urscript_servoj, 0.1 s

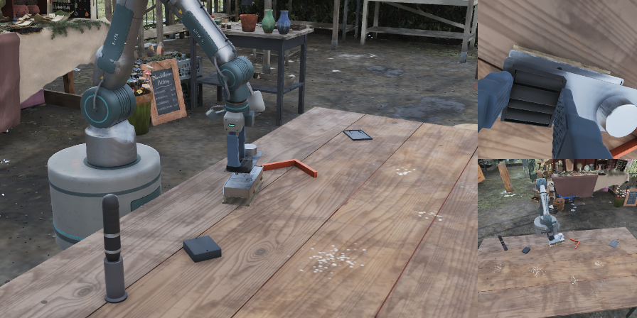R joints -6 13 125 16 44 -20, 427 90 131, -6 18 -98, -25 95 19, 47. Torso joints 77. Base. Camera 1200 -1309 703, -45 82 -34, 87 49 1
servoj([-0.1067, 0.2309, 2.1863, 0.2715, 0.7731, -0.3527])
rq_move(122)
set_torso([0.077])
set_base([0.000, 0.000, 0.0000])

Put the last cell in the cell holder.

servoj([-0.1155, 0.2316, 2.1865, 0.2478, 0.7674, -0.3266])
rq_move(146)
set_base([0.000, 0.000, -0.0001])
